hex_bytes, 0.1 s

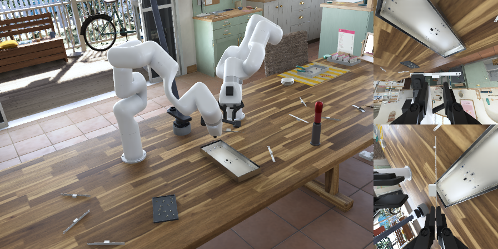R 75 731 1351, 14 73 67, -18 69 -70, 2. L 136 695 1410, -15 70 -70, 98 -1 -22, 27. Camera 920, -4 46 89, 100 8 0

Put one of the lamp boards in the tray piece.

8017EF80680C7FB7F0FFF800801800800800800AFE
